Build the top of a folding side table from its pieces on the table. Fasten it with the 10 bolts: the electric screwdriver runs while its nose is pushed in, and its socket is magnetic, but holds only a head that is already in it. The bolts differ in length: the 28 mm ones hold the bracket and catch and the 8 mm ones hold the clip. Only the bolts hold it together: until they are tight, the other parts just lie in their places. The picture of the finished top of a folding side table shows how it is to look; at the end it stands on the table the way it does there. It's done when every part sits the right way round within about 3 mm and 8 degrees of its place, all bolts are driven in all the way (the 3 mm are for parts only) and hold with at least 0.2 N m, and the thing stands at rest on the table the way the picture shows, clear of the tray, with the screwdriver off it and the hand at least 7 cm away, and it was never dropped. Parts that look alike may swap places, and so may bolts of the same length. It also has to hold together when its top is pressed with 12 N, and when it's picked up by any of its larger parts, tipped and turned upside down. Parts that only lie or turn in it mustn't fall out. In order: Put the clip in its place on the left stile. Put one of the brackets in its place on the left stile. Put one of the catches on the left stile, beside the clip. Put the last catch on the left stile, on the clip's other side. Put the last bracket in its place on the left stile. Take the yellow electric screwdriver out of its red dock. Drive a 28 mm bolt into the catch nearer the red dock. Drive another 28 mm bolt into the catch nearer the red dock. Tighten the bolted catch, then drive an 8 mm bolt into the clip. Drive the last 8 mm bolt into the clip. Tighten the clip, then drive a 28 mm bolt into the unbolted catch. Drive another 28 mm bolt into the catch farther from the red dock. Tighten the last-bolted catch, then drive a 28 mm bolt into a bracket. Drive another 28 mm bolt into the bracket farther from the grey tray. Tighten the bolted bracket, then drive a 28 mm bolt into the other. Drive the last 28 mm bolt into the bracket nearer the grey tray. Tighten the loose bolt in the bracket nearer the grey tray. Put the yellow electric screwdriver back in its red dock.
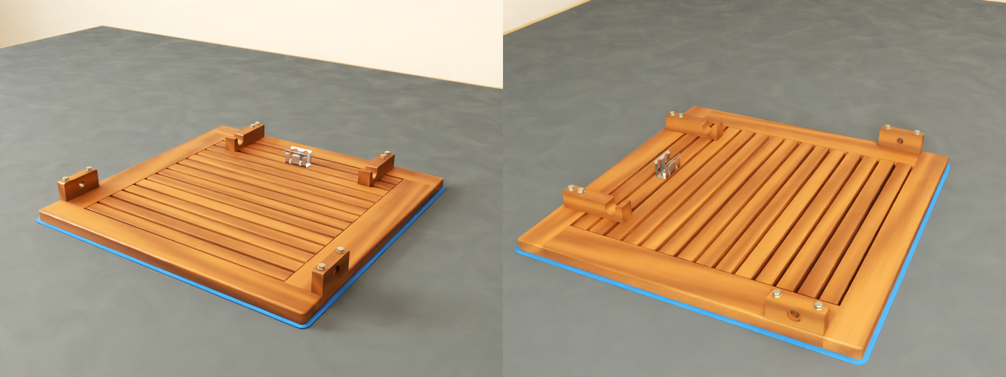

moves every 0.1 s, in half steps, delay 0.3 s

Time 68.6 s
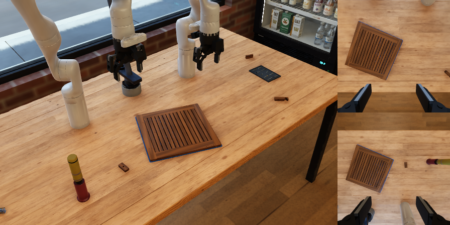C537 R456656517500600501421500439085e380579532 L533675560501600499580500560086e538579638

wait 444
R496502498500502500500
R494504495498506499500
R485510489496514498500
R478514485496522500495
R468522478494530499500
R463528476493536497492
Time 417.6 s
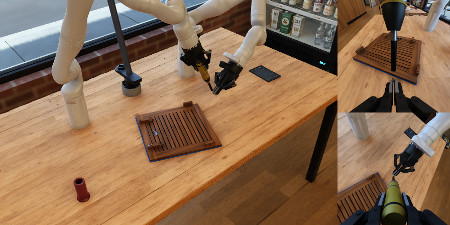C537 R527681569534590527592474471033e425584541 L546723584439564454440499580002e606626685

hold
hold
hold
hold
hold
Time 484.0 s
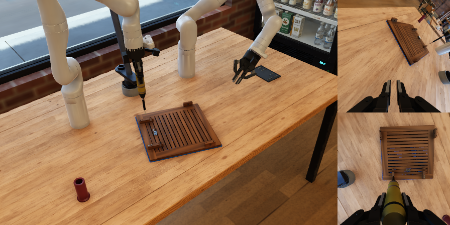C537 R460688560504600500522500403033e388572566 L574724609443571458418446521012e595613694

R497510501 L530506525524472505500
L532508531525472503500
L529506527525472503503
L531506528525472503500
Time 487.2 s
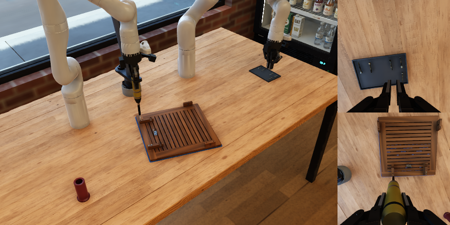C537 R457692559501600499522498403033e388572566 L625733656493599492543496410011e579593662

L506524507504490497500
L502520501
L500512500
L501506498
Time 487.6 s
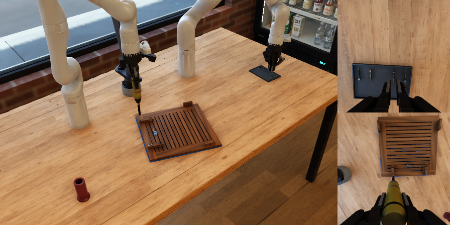C537 R457692559501600499522498403033e388572566 L629739659499600497560498420011e582596658

hold
hold
hold
hold
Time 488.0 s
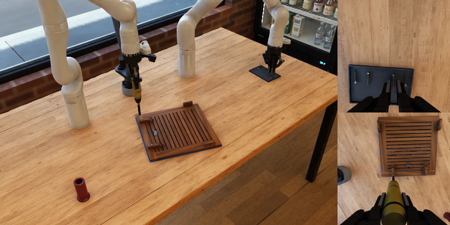C537 R457692559501600499522498403033e388572566 L629742659500600497560498420011e583597657

hold
hold
hold
hold
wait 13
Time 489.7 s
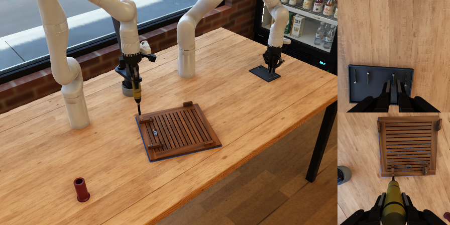C537 R457692559501600499522498403033e388572566 L629742659500600497560498420011e583597657

hold
hold
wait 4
R501500503 L500504500500498500500
L502508501
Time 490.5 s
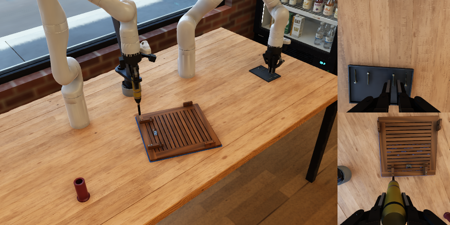C537 R457692559501600499522498403033e388572566 L629742659500600497560498420011e583597657

R498504504 L500510500500498500500
R499504502 L502510501498498499500
R499506502 L500510500
R502504501 L499510502
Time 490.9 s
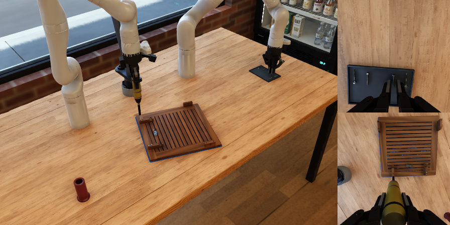C537 R457693559502600499522498403033e388572566 L629743659500600497561498421011e584598657

R500504500 L499506497500500500500
L499506502
R500500500
hold
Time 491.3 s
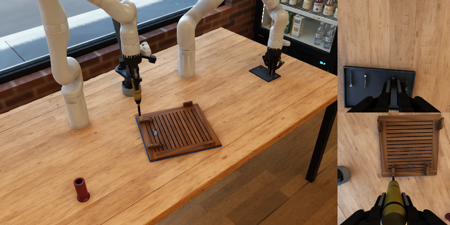C537 R457694560501600499522498403033e389572565 L630745659500600497562497421011e585599658

hold
hold
hold
hold
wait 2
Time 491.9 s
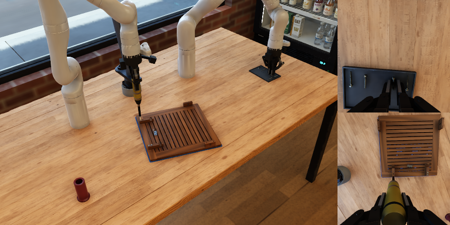C537 R457695560501600499522498403033e389572565 L629745659500600497562497421011e585599658

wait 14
L500502500500500500489
R500502500
R500506500 L498504499
R500512500
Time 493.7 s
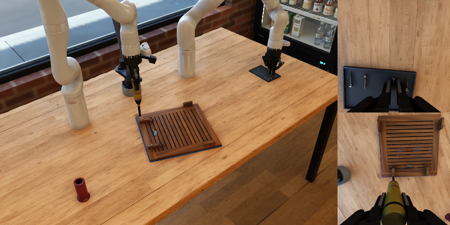C537 R457695560501600499522498403033e389572565 L629745659500600497562497421011e585599658

R498516499
R498516499
R499512502 L498504499
R502506501
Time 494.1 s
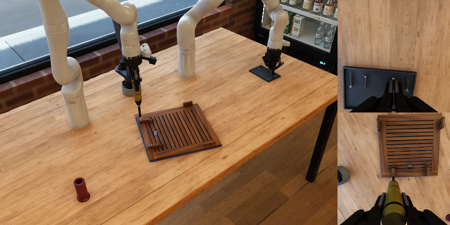C537 R457696560501600499522498403033e390572565 L629745659500600497562497421002e585599658

L497502501
R500502500 L497496501
L497488501
L501476498
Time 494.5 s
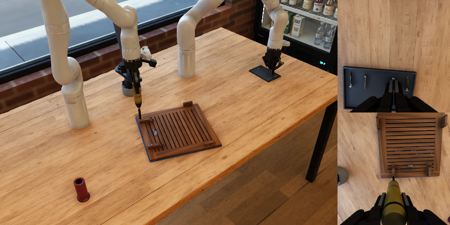C537 R457699560502600499522498403033e392572565 L629745659500600497562497421002e585599658

L503468499
L503464499
L500464500
L500470500
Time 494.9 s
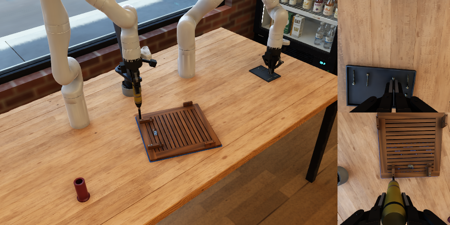C537 R457699560501600499522498403033e392572565 L629743659500600497562497421002e584598658

L500482500
L502492501
hold
L500500500
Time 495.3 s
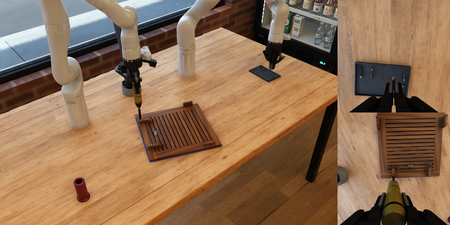C537 R457699560501600499522498403033e392572564 L629736659500600497562497421002e579594658

hold
hold
hold
hold
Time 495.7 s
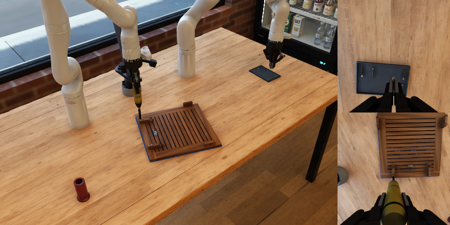C537 R457699560501600499522498403033e392572565 L629735659500600497562497421002e579594658

hold
hold
hold
hold
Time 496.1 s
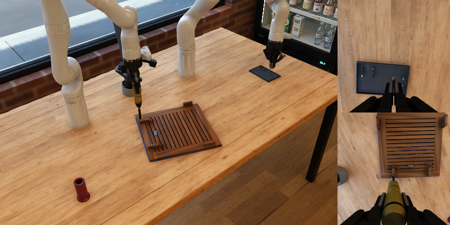C537 R457699560501600499522498403033e392572565 L629735659500600497562497421002e579594658

hold
hold
hold
hold
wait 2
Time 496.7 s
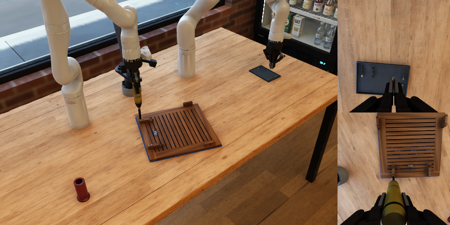C537 R457699560501600499522498403033e392572565 L629735659500600497562497421002e579594658

hold
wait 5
L498500499
R500500500 L495498496499504502500
R498496499 L491492491498510504500
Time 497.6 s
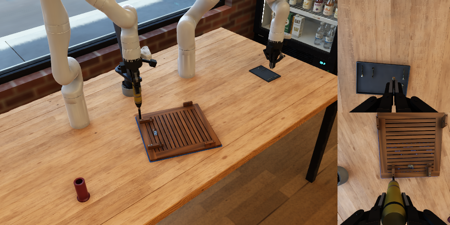C537 R457699560501600499522498403033e392572565 L629735659500600497562497421002e579594658

L486488487496518505500
R501494498 L479484483493524506500
L472482480492530507500
R502498501 L469478476492534507500
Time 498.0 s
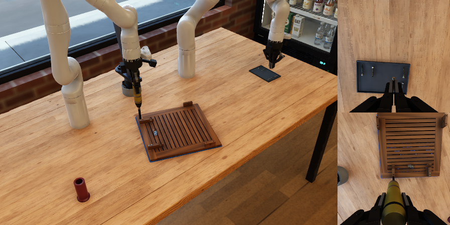C537 R457699560501600499522498403033e392572565 L628734659499600496559498419002e578593658

R500502500 L468480474489536508500e492492527
L469484472489536508500
R500502500 L472488471489536508500
R500502500 L472490471488536506500
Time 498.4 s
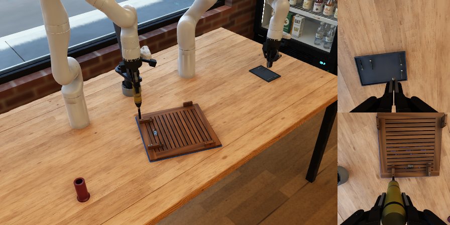C537 R457698560501600499522498403033e392572565 L623730655493599492541496409002e576591662

L469494472487534505500
L465498470486534507500
L466500468486534507500
L468502469487534505500
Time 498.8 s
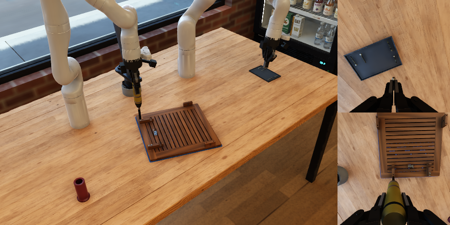C537 R457699560501600499522498403033e392572564 L617727649485598488517490402002e575591666

L468500469485534504500
L465502470485532504500
L467500471485532504500
L465500470483534503500
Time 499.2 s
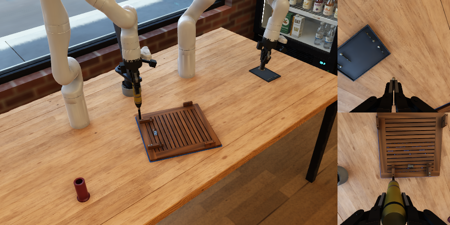C537 R457699560501600499522498403033e392572564 L610727643478596483492481402002e576591669

L466498468481534502500
L464498468481532502500
L465496470481532502500
L463498471481532502500
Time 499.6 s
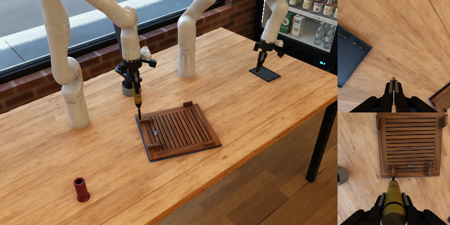C537 R457699560501600499522498403033e392572565 L603727636471593478470470410002e577592672

L465498470480532499500
L467500471480532499500
L467500471479532499500
L464500469479532499500
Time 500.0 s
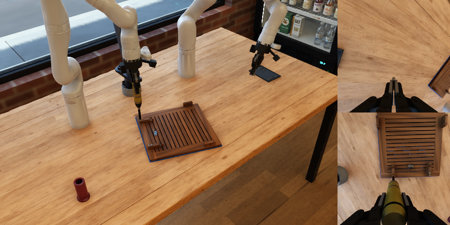C537 R457699560501600499522498403033e392572565 L596727630464590474450458424002e579594675

L465498470479530499500e517516526
L465496470479530499500
L466498473476530500500
L465498472476530500500
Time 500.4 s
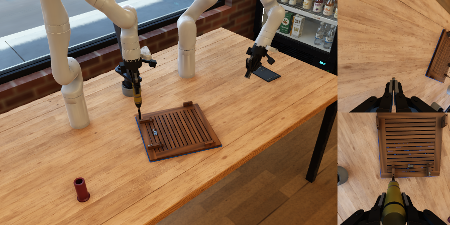C537 R457699560501600499522498403033e392572565 L590727625459586470436450442002e582596678

L468498474477530498500
L465498470475530497500
L465498470475528497500
L464498469475526497500
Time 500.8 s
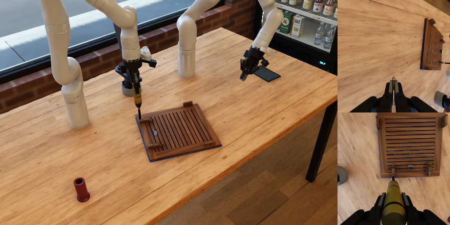C537 R457699560501600499522498403033e392572565 L582726618453581466424443470002e586600683

L466498468474526494500
L468500469474526494500
L469500472474526494500
L467500471473526496500
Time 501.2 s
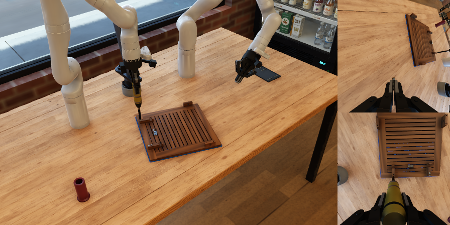C537 R457699560501600499522498403033e392572565 L576726612448577463419442494002e590605686

L468500469474524494500
L473500469474524494500
L470498470472524493500
L469500472470524493500
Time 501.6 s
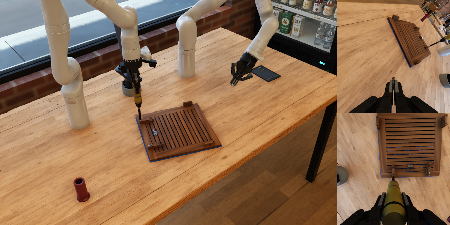C537 R457699560501600499522498403033e392572565 L568726605443571460418447524002e595612689

L466502473472522493500
L467502471472520493500
L466502468470520493500
L468500469470520493500
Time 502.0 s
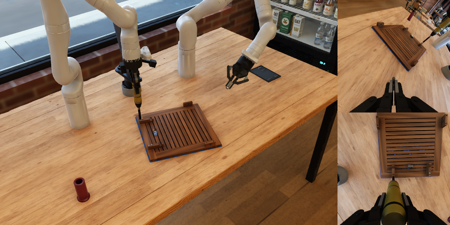C537 R457699560501600499522498403033e392572565 L562726598439566456422459547002e601620691

L467502471470520493500
L465500472470520493500
L466498473471518491500
L470494475475514492500
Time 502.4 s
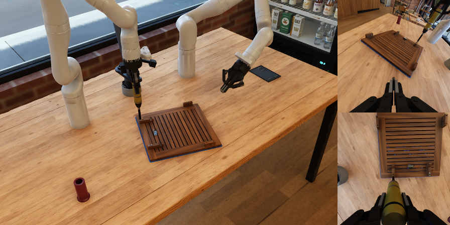C537 R457699560501600499522498403033e392572565 L555726592435560453429474566002e607630692

L476492480483510494500
L485490486490506498500
L490488493
L492492498
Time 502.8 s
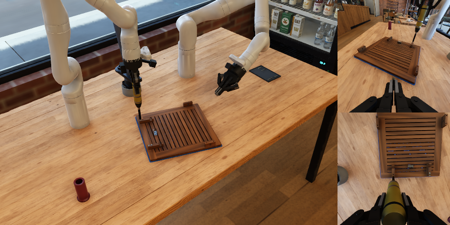C537 R457699560501600499522498403033e392572565 L548726587432554451437491577002e612641692

L496496500498500499500
hold
L502500501500500500500
hold
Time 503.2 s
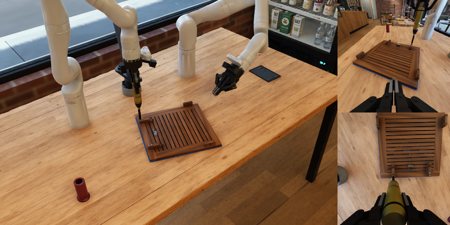C537 R457699560501600499522498403033e392572565 L545724584431552450440497580002e612642691

hold
hold
hold
hold
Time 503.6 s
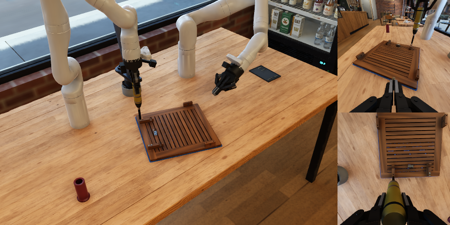C537 R457699560501600499522498403033e392572565 L545724584431552450440498580002e612642691

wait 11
R500502500
R500504500
R500506500
R500510500
R500512500
hold
hold
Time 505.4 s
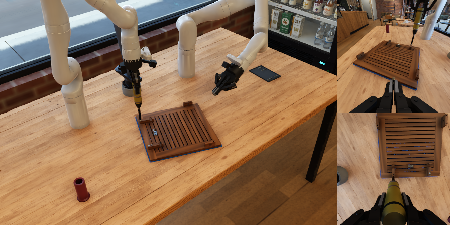C537 R457699560501600499522498403033e392572564 L545724584431552450440498580002e612642691

hold
hold
hold
hold
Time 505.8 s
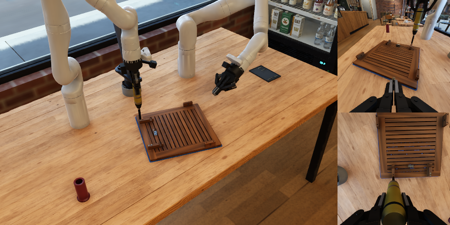C537 R457700560501600499522498403033e393572564 L545724584431552450440498580002e612642691

R498508499
hold
hold
hold
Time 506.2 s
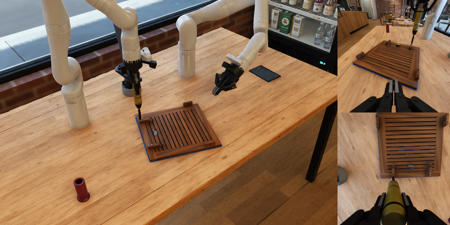C537 R457700560501600499523498403033e393572564 L545724584431552450440498580002e612642691

hold
hold
hold
hold
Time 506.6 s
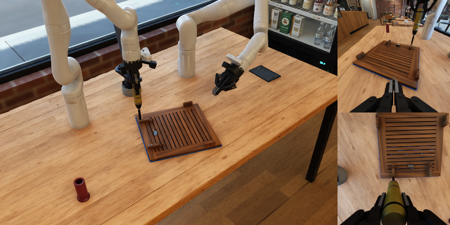C537 R457700560501600499522498403033e393572564 L545724584431552450440498580002e612642691

hold
hold
hold
hold
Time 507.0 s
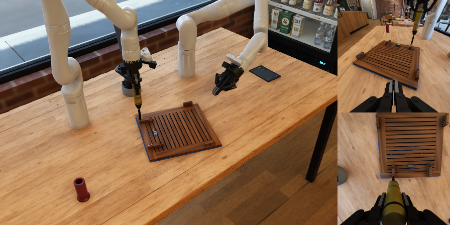C537 R457700560501600499522498403033e393572564 L545724584431552450440498580002e612642691

hold
R501506498
hold
hold
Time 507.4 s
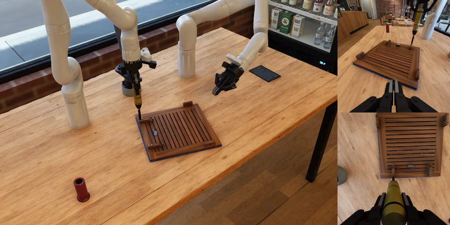C537 R457700560501600499522498403033e393572564 L545724584431552450440498580002e612642691

R500508500
hold
hold
R498504499
